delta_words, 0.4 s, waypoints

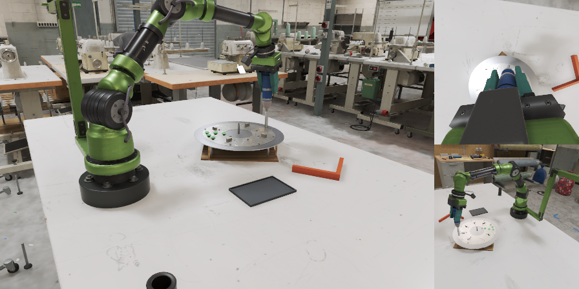R 183 203 1100, 20 96 22, 77 -2 -64, 37. Camera 401, 0 35 94, 100 -1 0

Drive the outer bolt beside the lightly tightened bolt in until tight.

R right 4 up 1 away 1 tipleft 1 close 36
